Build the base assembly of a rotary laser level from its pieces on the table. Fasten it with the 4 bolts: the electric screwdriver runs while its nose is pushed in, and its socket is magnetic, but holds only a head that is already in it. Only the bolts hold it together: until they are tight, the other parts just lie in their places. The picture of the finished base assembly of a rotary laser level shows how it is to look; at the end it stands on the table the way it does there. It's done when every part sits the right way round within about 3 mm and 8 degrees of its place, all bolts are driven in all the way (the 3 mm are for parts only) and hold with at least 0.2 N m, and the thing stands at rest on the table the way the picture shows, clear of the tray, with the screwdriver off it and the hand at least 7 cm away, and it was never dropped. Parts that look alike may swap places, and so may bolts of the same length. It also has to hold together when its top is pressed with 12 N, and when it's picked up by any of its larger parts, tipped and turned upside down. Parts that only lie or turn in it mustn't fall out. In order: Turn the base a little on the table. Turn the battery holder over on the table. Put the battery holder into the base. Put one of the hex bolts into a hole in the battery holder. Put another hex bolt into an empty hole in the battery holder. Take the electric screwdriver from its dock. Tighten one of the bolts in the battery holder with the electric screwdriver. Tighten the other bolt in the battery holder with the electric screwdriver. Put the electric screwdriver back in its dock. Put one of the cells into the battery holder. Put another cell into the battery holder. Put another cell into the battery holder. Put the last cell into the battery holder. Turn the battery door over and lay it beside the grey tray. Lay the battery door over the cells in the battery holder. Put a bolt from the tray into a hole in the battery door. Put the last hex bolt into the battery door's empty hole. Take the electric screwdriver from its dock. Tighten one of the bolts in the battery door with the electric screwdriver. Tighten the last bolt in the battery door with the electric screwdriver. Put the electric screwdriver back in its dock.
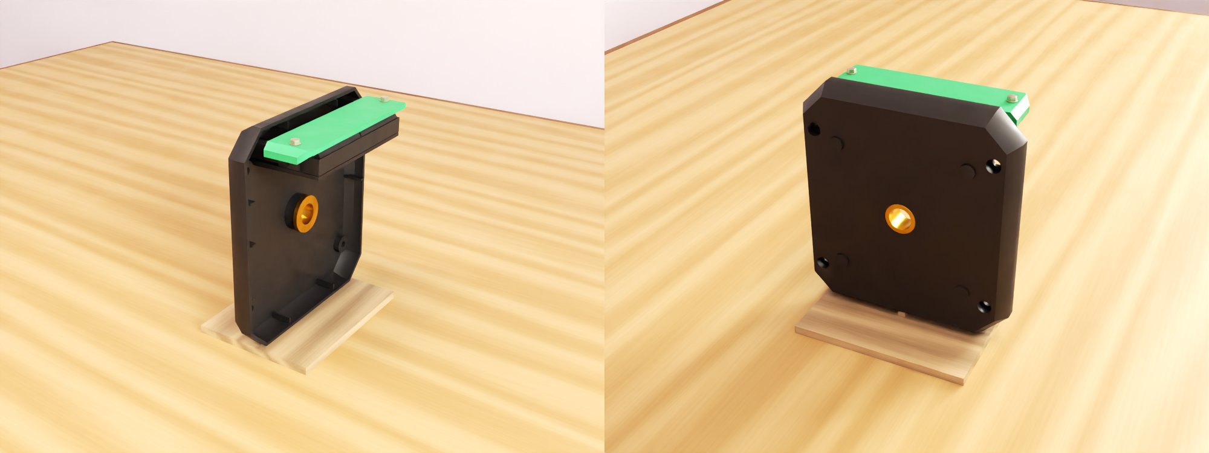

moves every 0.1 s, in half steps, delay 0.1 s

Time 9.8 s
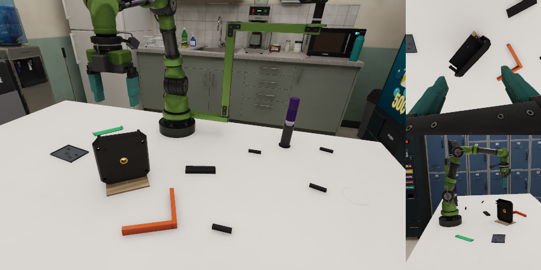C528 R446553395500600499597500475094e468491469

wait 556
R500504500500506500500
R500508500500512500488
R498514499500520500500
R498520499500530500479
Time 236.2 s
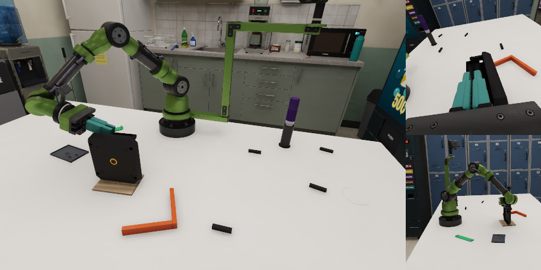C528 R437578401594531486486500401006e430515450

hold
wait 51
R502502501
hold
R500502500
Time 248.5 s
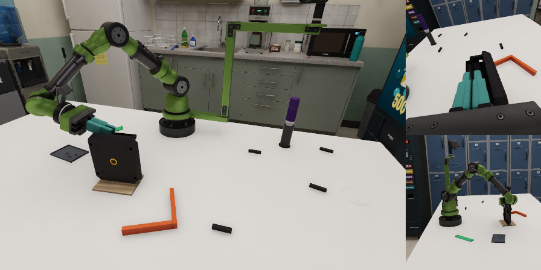C528 R437579401594531486485500401006e430515451

R498496499
R500498500
hold
R500498500500500500497
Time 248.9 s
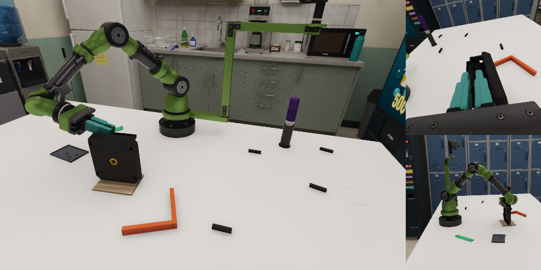C528 R437578401594531486485500401012e429515451

R500494500
R500490500
R500486500
R500486500500500500520
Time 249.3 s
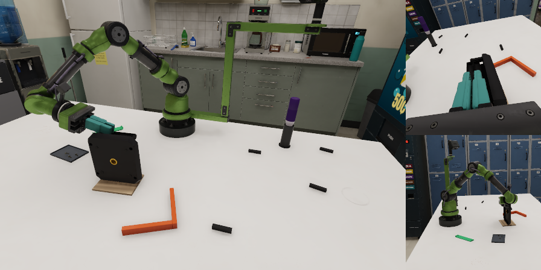C528 R437577401594531486485500401006e430514451

R498490499
R497494501
hold
hold
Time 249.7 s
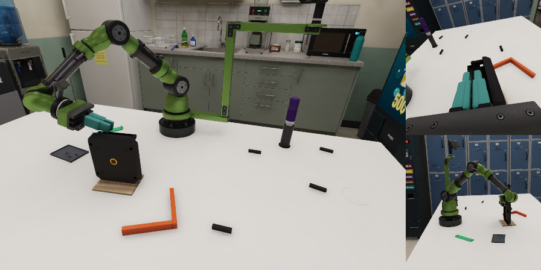C528 R436575401594531486485500401013e430513452

hold
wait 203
R490492500
R474480502
R469474503500496507500
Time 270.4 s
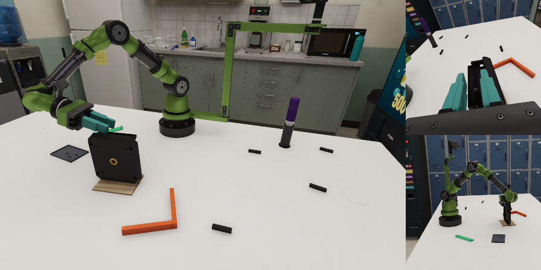C528 R436574401594531486485500401026e430514452

R475476505500490517500
R484478506502486526500
R491482506501482530500
R494484505500480532500
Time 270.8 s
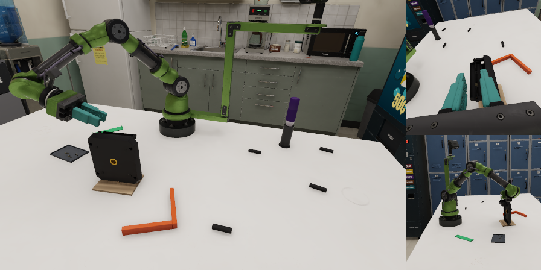C528 R430568402590544494493500400026e431511454

R493486507500480532500
R488490511499480533500
R484496513498478532500
R478500514496478531500
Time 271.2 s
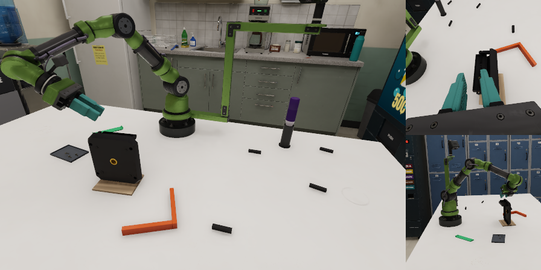C528 R428566404578562505507500400026e435508454

R475504515496478531500
R472504517493476532500
R470504519493476529500
R468504519493476529500
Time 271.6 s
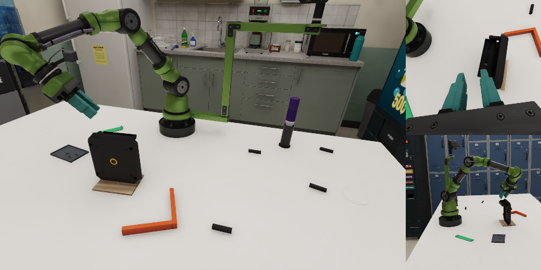C528 R423566407560579514524499403026e439505456

R466506518491474528500
R466504518489472527500
R465502520489472524500
R465502520487472523500
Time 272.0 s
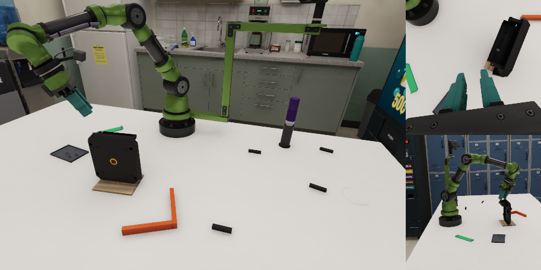C528 R415567412536591518545500411026e444500460

R462502520488470521500
R462502520488468518500
R462502520487468515500
R465502520488468514500
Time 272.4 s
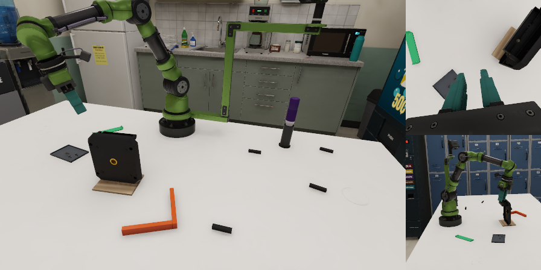C528 R408568415520597516562500421026e447497463

R466504518489466512493
R466508518490464508500
R468510519491462506500
R472512520494462505500
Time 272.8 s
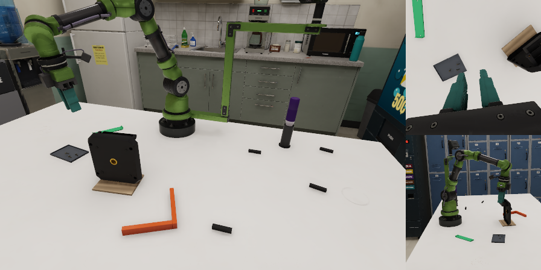C528 R399569420508599510582500443019e448495468

R475514519495462504500
R477518516497462501500
R479520513500462500500
R480524511502462501500
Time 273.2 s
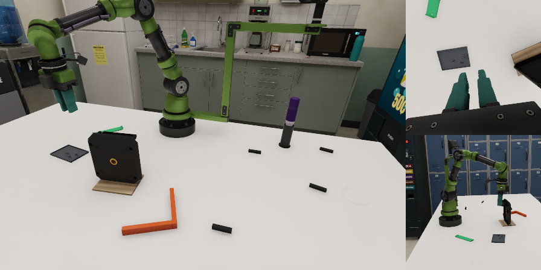C528 R394572423503600508594500465019e447495470

R482526512502462501500
R485530512503462499500
R487532508503462499500
R491536506503462499500e482506502
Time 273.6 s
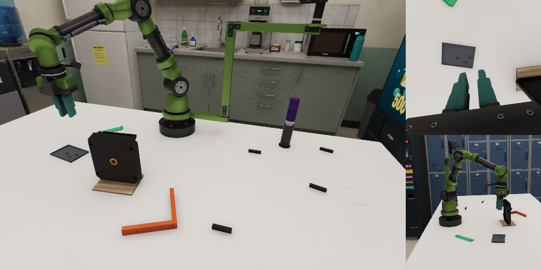C528 R390578426500599510600500494019e445496469

R492538504503462499500
R493540503502462501500
R497542501502462501500
R497544501500462500500
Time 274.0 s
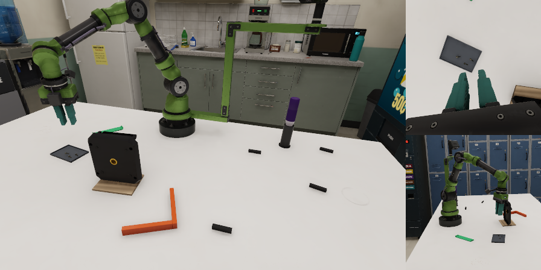C528 R388586427497599512597500523019e441498469

R498544499498462499500
R499544497496462499500
R501544498492462497500
R501544498492462494500
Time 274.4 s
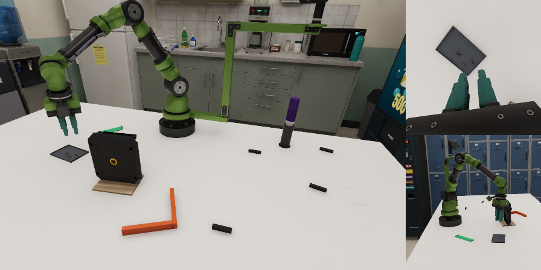C528 R388596427494599510587500550019e438499469

R500544500492464494494
R501544498491468492500
R501544498493474493500
R502544497495484494500e480516491
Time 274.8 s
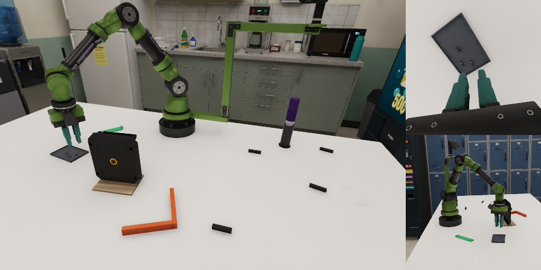C528 R388605426497600502570500571017e433502470

R504542498497494498500
R501528498
R500512500
hold
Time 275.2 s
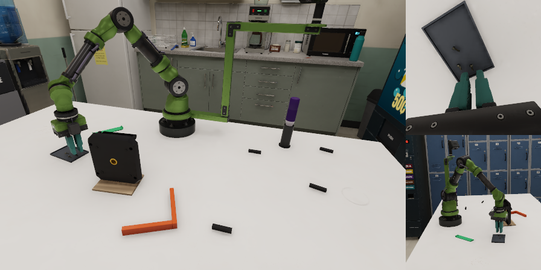C528 R389614426500600500565501576013e429505468

hold
hold
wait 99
R499500502500498500500
R488502511500496500500
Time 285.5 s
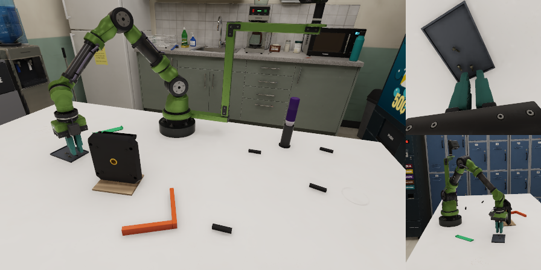C528 R389614426499600499565501576013e429505469

R477506520500494500500
R474512521500492500500
R477516516500492500500e488510497
R486516510
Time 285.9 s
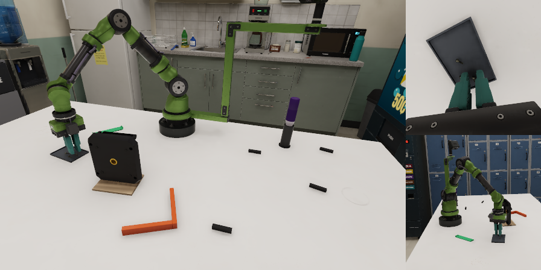C528 R383616430500600499561501579013e427507470

R496514502
hold
R500502500
hold
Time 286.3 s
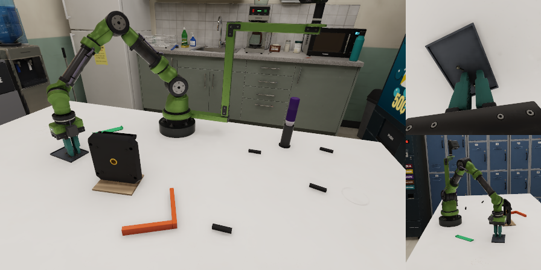C528 R383618430499600499560501580013e426508469

hold
R500500500
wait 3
R500502500
hold
R500502500
R500502500
R500502500
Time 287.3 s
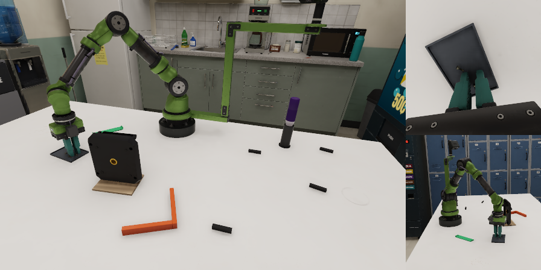C528 R383618430499600499560501580013e426508469

R500502500
hold
hold
hold
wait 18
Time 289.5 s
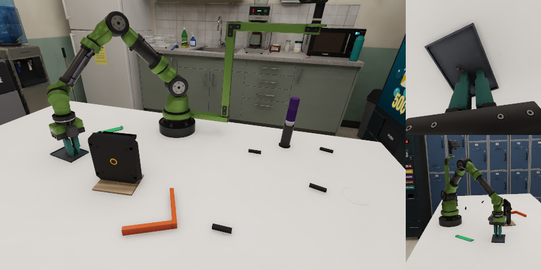C528 R383619430500600499560501580013e426508469

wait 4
R500502500500500500495
hold
R500500500
R498500496499498502497
hold
R500500500500500500497
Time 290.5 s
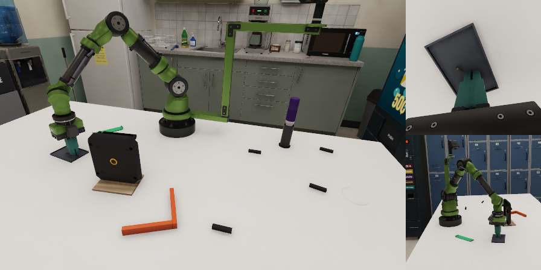C528 R383619430499600500560501580002e426508469

hold
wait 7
R500500500500500500514
R500500500500500500513
hold
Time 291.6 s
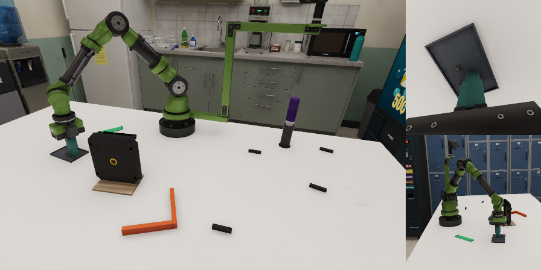C528 R383619430500600500560501580000e426508469

hold
hold
hold
hold
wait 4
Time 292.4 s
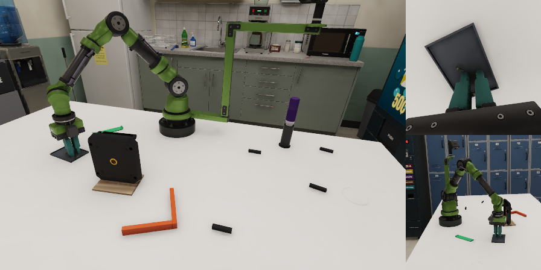C528 R383619430500600500560501580013e426508469

hold
hold
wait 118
R500492500
R500478500502496501500
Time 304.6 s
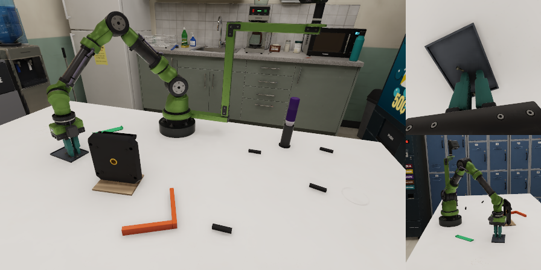C528 R383618430500600500560501580013e426508469

R498468499502490501500
R498466499502478501500
R494466501501468503500
R494468501502464504500e520486499
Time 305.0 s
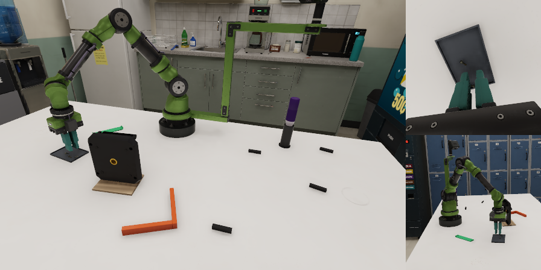C528 R383612430498600500550500586013e428505470

R493474500502462504500
R494484498502462504500
R493498500501462506500
R492510502499464504500
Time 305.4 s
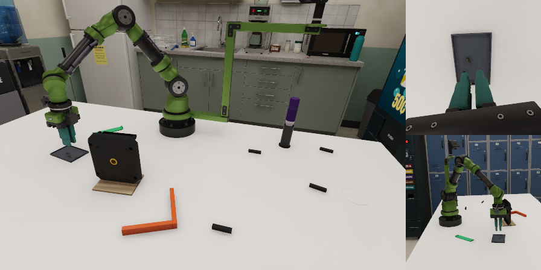C528 R381607430495600501524500597013e431503471

R492520502501464503500
R493526500499466504500
R496526499499472504500
R497520498501480503500
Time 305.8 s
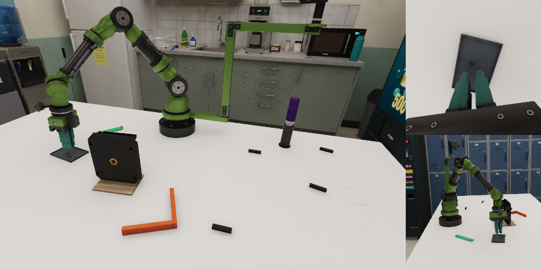C528 R379612431491600499496501600013e428505472

R498512499502488501500
R500504500500494500500
R500502500
hold
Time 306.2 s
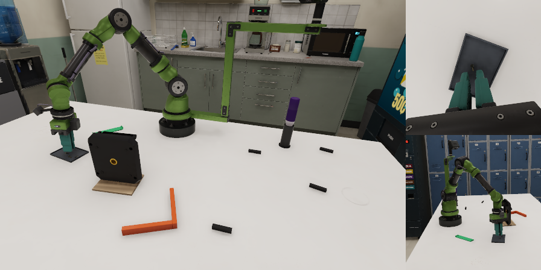C528 R379614430491600499490500599013e427506472

hold
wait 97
R493500500
R478502500
R468508498
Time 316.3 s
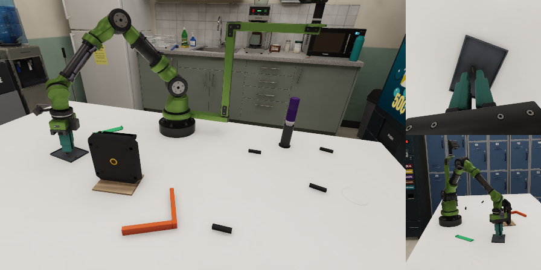C528 R377614430491600499490500599013e426507472

R466512496
R475514498
R488512499
R498510499
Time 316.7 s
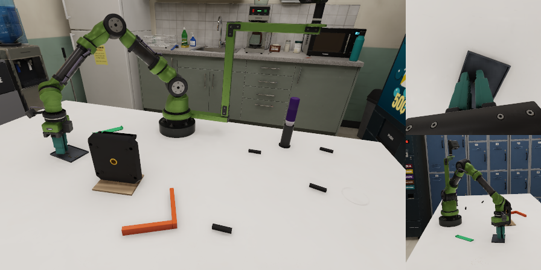C528 R372617430491600499490500599013e422510471

hold
R500502500
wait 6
R500502500
hold
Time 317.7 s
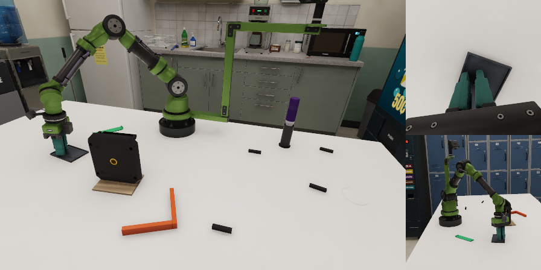C528 R372618430491600499490500599013e422511471

R500504500
hold
hold
R500502500
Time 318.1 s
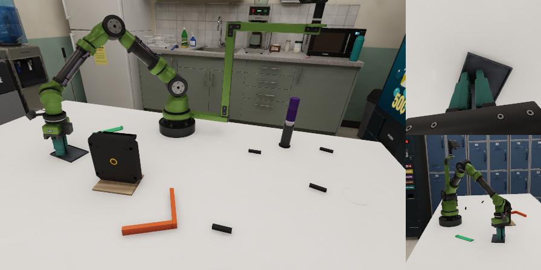C528 R372618430491600498490501599013e422511471

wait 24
R500502500500500500495
hold
R500500500
R500500500500500500504
R500500500500500500504
R500500500500500500504
hold
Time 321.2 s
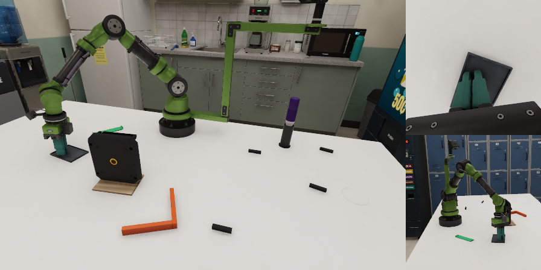C528 R372618430491600498490501599007e422511471

hold
hold
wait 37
R500488500
R500468500e519484496
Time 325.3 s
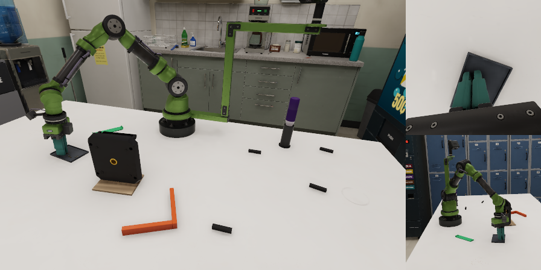C528 R372618430491600498490501599006e422511471

R507450497501500503500
R514440493501500506500e546464497
R531434487499504512500
R545428480497506522500
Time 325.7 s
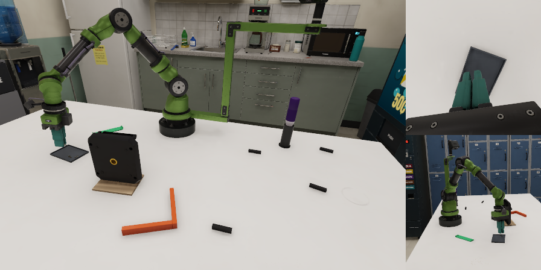C528 R375605428486599498491501600006e432503470

R555426477498506528500
R560428476498506528500
R561426474498508528500
R561424471500508529500
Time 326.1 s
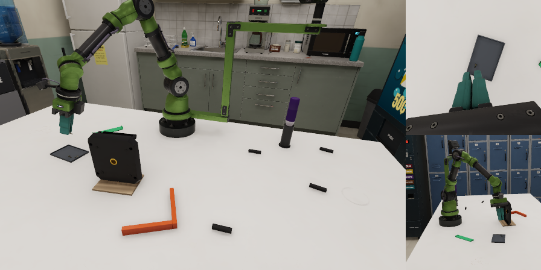C528 R386590424468595497495501600006e447494472

R561424471501506527500
R561426474501506527500
R562430472500508529500
R566434470500508529500
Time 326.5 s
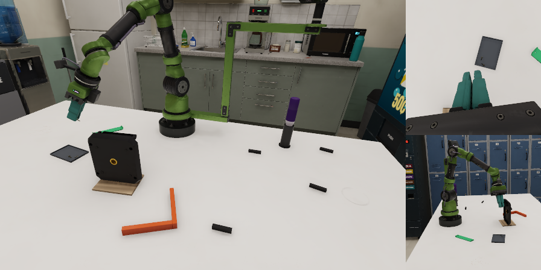C528 R400574418448585499500501600006e463489477

R573444467501508530500
R581456466500508532500
R587472465500508532500
R590486467503508531500
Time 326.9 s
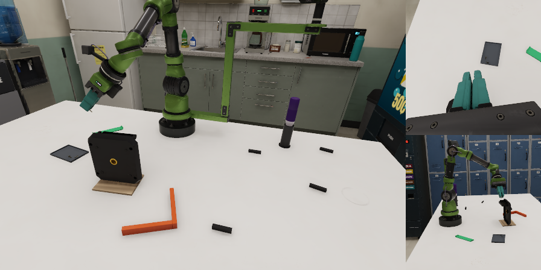C528 R419562410428569504506501600006e470489477

R590498467504508529500
R588510466504506529500
R586518469503506528500
R582520476503508528500
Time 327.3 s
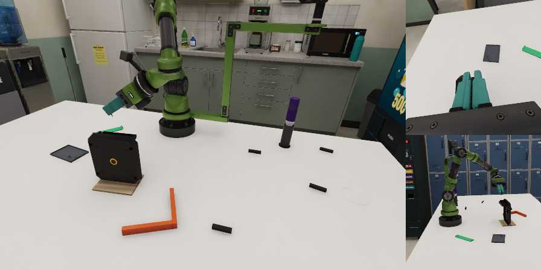C528 R436563403416554508510501599006e470492466

R558526482503506521500
R528536487503504514500
R503538495502502508500
R490534500
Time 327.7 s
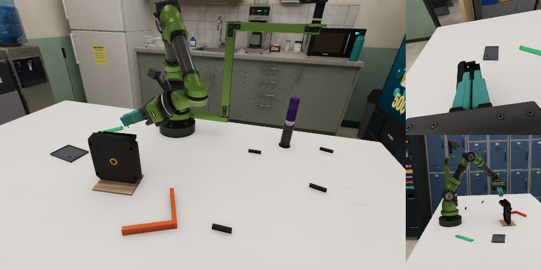C528 R447569400410541513514501599006e474498450

R487522501
hold
R499502502
hold
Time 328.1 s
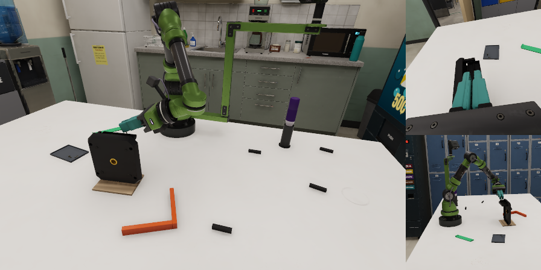C528 R445573400409540513514501599006e474500447

hold
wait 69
R497502501
R490510500e487504494
R487516501
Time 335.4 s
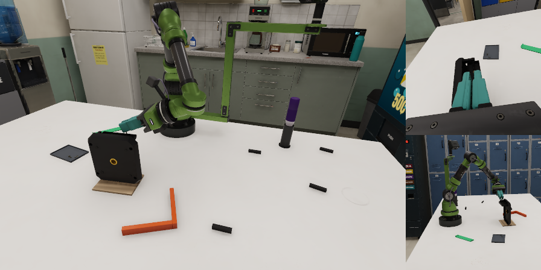C528 R445574400409540513514501599006e473500447

R487518501
R492516502
R494512501
hold
